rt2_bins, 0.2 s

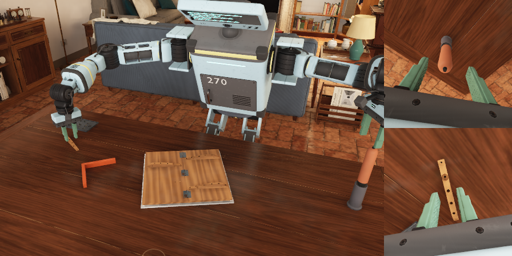R 522 -588 45, 0 0 -100, 86 -50 0, 30. L 507 545 275, 0 0 -100, -90 -44 0, 65. Base. Camera 1484 321 784, -82 -29 -50, -34 94 1

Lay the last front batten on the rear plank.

0 126 124 117 128 128 129 186 128 128 128 128 128 128 103 128 128 128
